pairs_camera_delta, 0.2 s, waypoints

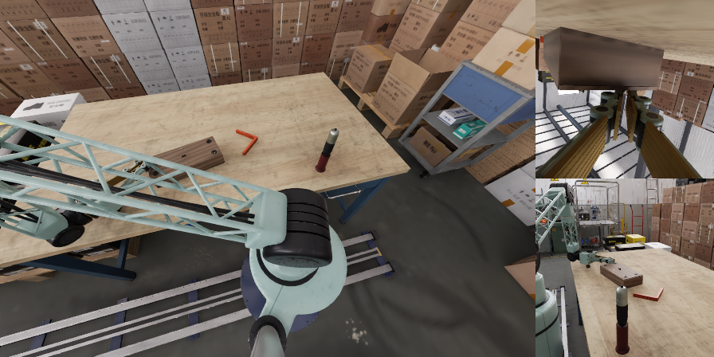R -516 -69 762, 50 -71 50, -86 -40 30, 6. Base. Camera 668, 0 -57 -82

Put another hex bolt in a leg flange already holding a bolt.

position x=+0 y=+0 z=+0 grip=+5 | base forward=+0 left=+0 turn_left=+0.0
